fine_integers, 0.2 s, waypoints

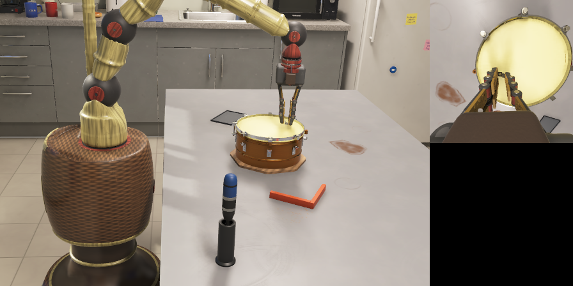R 651 -111 148, 1 0 -100, -98 20 -1, 14. Base. Camera 264 -1623 694, 9 92 -39, 100 -8 3
65145,-11147,14805,-19879,24240,-53,1440,0,0,0

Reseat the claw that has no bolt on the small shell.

65168,-11135,14585,-20018,24201,-44,7,1,5,0
